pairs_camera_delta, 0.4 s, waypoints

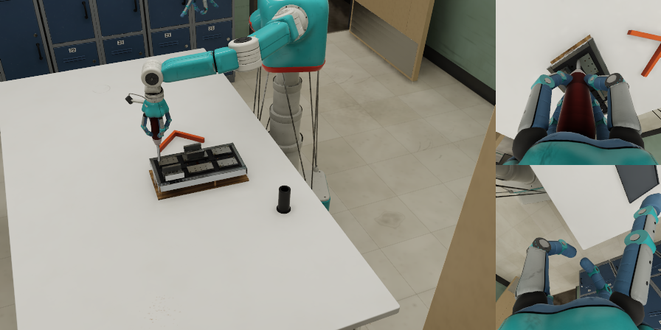R -213 -682 2487, -1 79 61, -62 -48 62, 13, tips 0 -13 111, 94 0 110, 0 13 111, -92 0 112. L -298 -110 1825, -4 80 61, -53 -53 67, 26, tips 0 20 122, 19 0 122, 0 -19 122, -18 0 122. Base. Camera 1233, 1 -79 -61

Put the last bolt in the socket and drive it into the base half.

R: position x=+0 y=+0 z=+0 rotation rx=+0.0 ry=-0.1 rz=+0.0 grip=+1 thumb thumb_x=+0 thumb_y=-1 thumb_z=+0 index index_x=+3 index_y=+0 index_z=-3 middle middle_x=+0 middle_y=+1 middle_z=+0 ring ring_x=-3 ring_y=+0 ring_z=-3 | L: position x=+2 y=+3 z=+3 grip=-15 thumb thumb_x=+1 thumb_y=-29 thumb_z=-19 index index_x=-39 index_y=+0 index_z=-34 middle middle_x=+3 middle_y=+39 middle_z=-32 ring ring_x=+34 ring_y=+0 ring_z=-25 | base forward=+0 left=+0 turn_left=+0.0
